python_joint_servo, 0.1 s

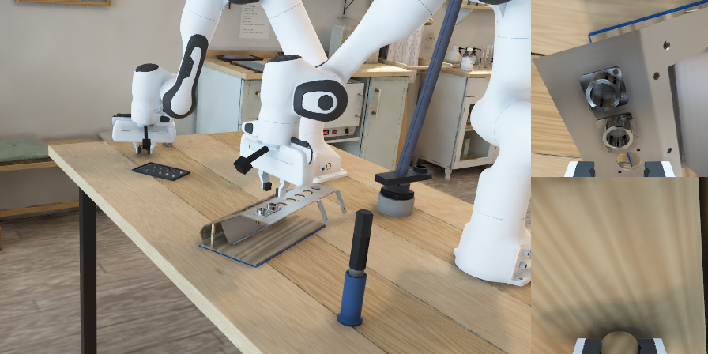R joints -33 30 -7 132 -24 15 93, 457 -696 20, -5 -17 -98, 94 -33 0, 22. L joints 20 10 13 136 -3 35 -137, 487 89 156, -1 0 -100, 14 -99 0, 32. Camera 1229 1119 595, -54 -78 -31, -83 55 8
right.servo_j([-0.583, 0.528, -0.123, 2.311, -0.421, 0.267, 1.622])
right.gripper.move(0.022)
left.servo_j([0.342, 0.166, 0.218, 2.374, -0.058, 0.610, -2.395])
left.gripper.move(0.032)

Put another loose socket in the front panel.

right.servo_j([-0.592, 0.476, -0.110, 2.327, -0.410, 0.303, 1.597])
right.gripper.move(0.000)
left.servo_j([0.337, 0.160, 0.219, 2.376, -0.034, 0.614, -2.383])
left.gripper.move(0.037)
